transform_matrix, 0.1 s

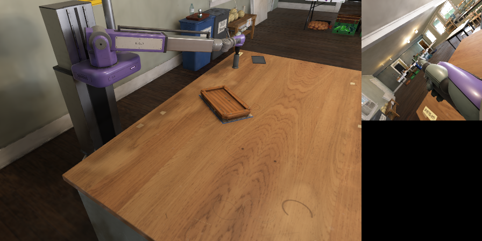R 487 837 216, -50 87 -6, 86 50 6, 0, tips 66 95 79, 22 32 66, 5 32 71, -11 30 72, -28 42 76. Base. Camera 1121 -805 698, -47 67 -58, 83 56 -2
matrix: -0.083 0.864 -0.496 0.487 0.021 0.499 0.866 0.837 0.996 0.062 -0.059 0.216; gripper: 0.000; thumb: 0.066 0.095 0.079; index: 0.022 0.032 0.066; middle: 0.005 0.032 0.071; ring: -0.011 0.030 0.072; little: -0.028 0.042 0.076
base: 0.000 0.000 0.000

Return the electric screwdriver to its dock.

matrix: -0.087 0.864 -0.496 0.488 0.027 0.500 0.866 0.838 0.996 0.061 -0.067 0.217; thumb: 0.065 0.095 0.079; index: 0.022 0.032 0.062; middle: 0.005 0.033 0.066; ring: -0.011 0.030 0.067; little: -0.028 0.042 0.074
